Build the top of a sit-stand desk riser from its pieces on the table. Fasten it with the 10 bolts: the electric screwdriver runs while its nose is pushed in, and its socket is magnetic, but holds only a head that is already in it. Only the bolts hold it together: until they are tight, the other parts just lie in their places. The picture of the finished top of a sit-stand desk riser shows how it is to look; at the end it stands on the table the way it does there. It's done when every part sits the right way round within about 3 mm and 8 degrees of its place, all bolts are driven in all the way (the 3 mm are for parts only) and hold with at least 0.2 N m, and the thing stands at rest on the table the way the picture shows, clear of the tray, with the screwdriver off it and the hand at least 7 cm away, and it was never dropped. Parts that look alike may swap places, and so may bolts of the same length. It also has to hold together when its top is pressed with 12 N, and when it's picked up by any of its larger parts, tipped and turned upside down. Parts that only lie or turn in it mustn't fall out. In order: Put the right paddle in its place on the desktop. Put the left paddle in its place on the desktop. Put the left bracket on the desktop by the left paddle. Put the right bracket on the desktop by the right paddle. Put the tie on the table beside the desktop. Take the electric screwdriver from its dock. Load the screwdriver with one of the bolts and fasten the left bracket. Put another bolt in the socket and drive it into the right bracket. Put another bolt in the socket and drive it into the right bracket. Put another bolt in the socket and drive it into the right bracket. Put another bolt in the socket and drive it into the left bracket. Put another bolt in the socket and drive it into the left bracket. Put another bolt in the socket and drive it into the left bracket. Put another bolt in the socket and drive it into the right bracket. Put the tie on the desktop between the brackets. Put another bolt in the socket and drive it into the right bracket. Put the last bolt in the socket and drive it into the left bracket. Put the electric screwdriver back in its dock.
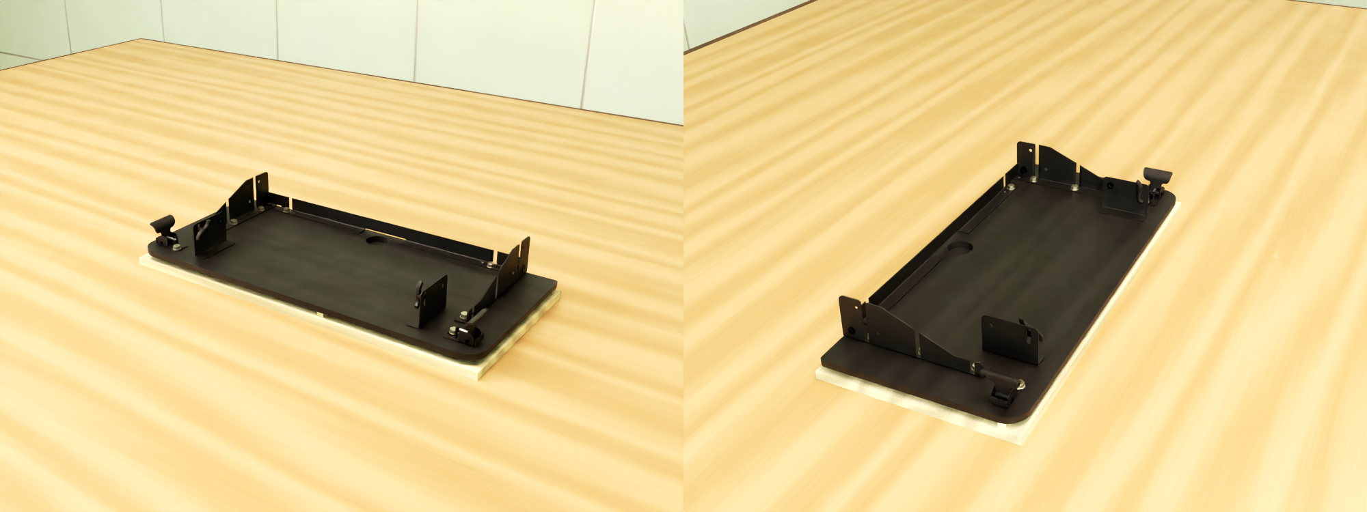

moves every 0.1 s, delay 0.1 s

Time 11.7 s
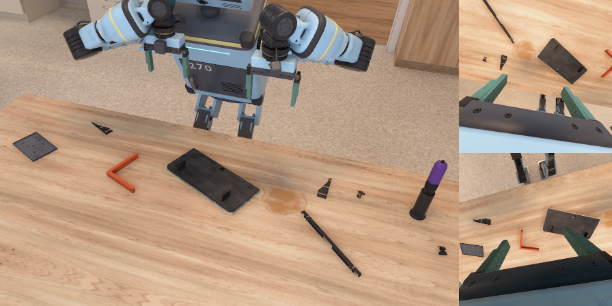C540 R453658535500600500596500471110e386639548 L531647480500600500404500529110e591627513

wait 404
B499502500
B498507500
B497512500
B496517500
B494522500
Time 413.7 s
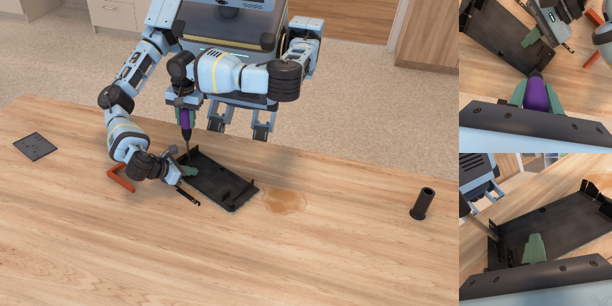C540 R475730497572552546554499416000e405691541 L467696515500600500404500529034e538635486

hold
hold
hold
hold
hold
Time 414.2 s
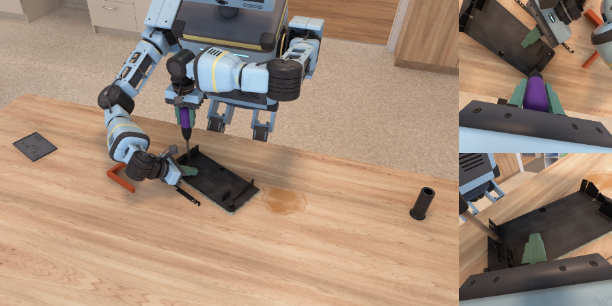C540 R475730497572552546554499416000e405691541 L467695515500600500404500529034e539635486

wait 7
L500498500
L500496500
L500496500
L500496500
hold
hold
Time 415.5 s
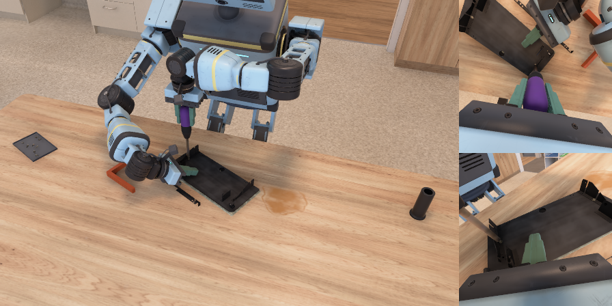C540 R475730497572552546554499416000e405691541 L467693516500600500404500529034e539634486

hold
hold
hold
hold
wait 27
L500499499
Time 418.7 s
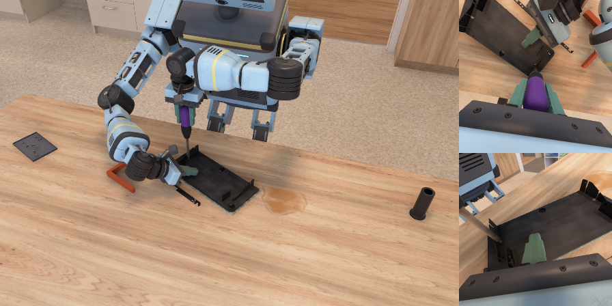C540 R475730497572552546554499416000e405691541 L467693515500600500404500529034e539634486

hold
hold
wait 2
L500500500
hold
L500501500
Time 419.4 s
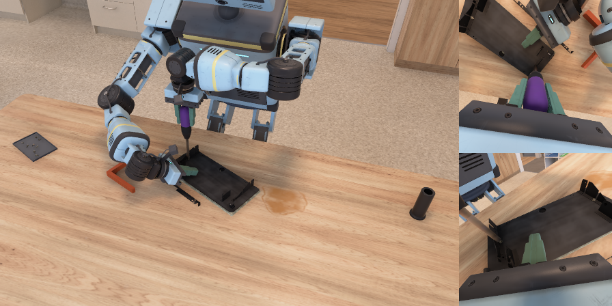C540 R475730497572552546554499416000e405691541 L467693515500600500404500529034e539634486

hold
hold
L500500501
hold
hold
L500500500
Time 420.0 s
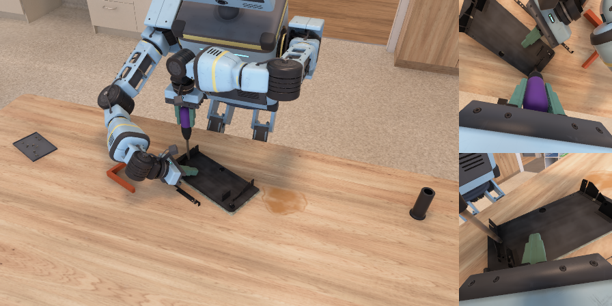C540 R475730497572552546554499416000e405691541 L467694515500600500404500529034e539635486

hold
L500500500
L500500500
hold
L500500500
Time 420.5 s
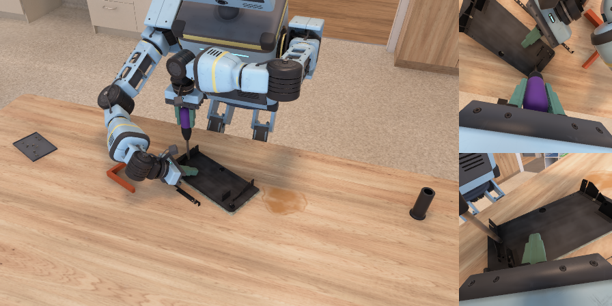C540 R475730497572552546554499416000e405691541 L467695515500600500404500529034e539635486

hold
hold
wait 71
R500501500 L500500500
hold
R500502500 L499501500
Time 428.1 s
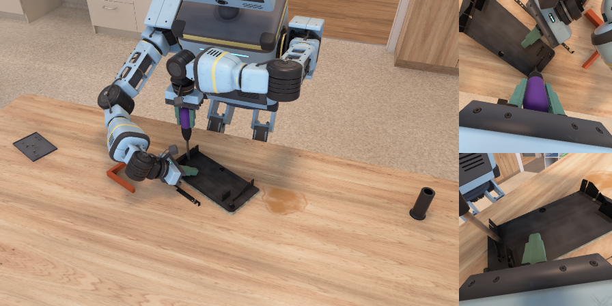C540 R475730497572552546554499416000e405691541 L467695515500600500404500529034e539635486

hold
L500501500
L500501500
L500502500
L500504500
